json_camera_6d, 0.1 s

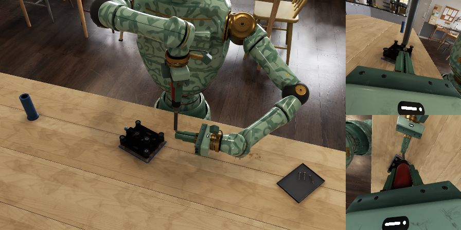R 11 -68 943, -1 71 71, 22 69 -69, 34. L 21 72 1083, -95 -16 27, 30 -67 68, 3. Base. Camera 917, 2 -71 -71
{"right": {"position": [0.011, -0.068, 0.943], "rotation": [0.976, -0.148, 0.162, 0.219, 0.692, -0.688], "gripper": 0.034}, "left": {"position": [0.021, 0.072, 1.083], "rotation": [-0.072, -0.725, -0.685, 0.302, -0.671, 0.677], "gripper": 0.003}, "base": [0.000, 0.000, 0.000]}

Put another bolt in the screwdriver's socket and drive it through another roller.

{"right": {"position": [0.012, -0.068, 0.944], "rotation": [0.976, -0.148, 0.162, 0.219, 0.693, -0.687], "gripper": 0.000}, "left": {"position": [0.021, 0.072, 1.083], "rotation": [-0.072, -0.725, -0.685, 0.302, -0.671, 0.677], "gripper": 0.000}, "base": [0.000, 0.000, 0.000]}
